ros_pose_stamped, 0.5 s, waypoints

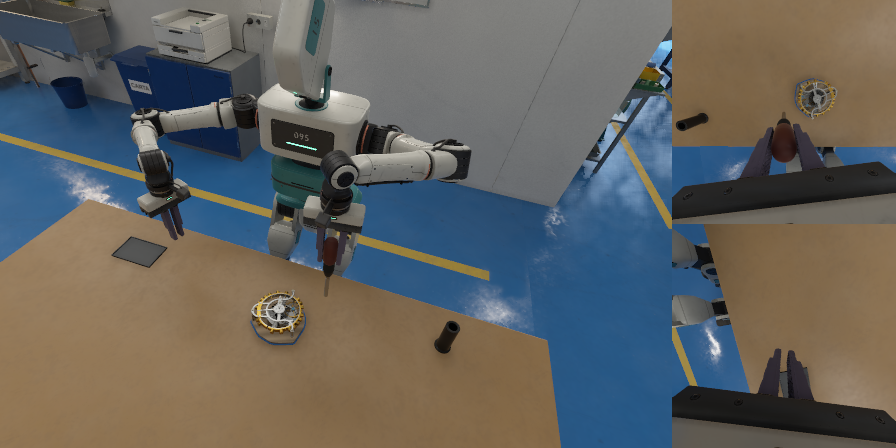R 440 -291 152, 0 0 -100, 95 -32 0, 12. L 478 213 299, 0 -1 -100, 16 -99 1, 35. Base. Camera 1040 366 954, -71 -18 -68, -32 95 7
right_pose: {position: {x: 0.4398, y: -0.2905, z: 0.1523}, orientation: {x: -0.813, y: -0.583, z: -0.002, w: 0.002}}
right_gripper: {position: 0.0118}
left_pose: {position: {x: 0.4780, y: 0.2133, z: 0.2986}, orientation: {x: 0.997, y: 0.078, z: 0.001, w: 0.004}}
left_gripper: {position: 0.0350}
base: {forward: 0.0000, left: 0.0000, turn_left: 0.000}

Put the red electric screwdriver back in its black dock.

right_pose: {position: {x: 0.4398, y: -0.2906, z: 0.1526}, orientation: {x: -0.813, y: -0.583, z: -0.002, w: 0.001}}
left_pose: {position: {x: 0.4485, y: 0.4040, z: 0.3139}, orientation: {x: 0.997, y: 0.079, z: -0.001, w: 0.001}}
left_gripper: {position: 0.0250}
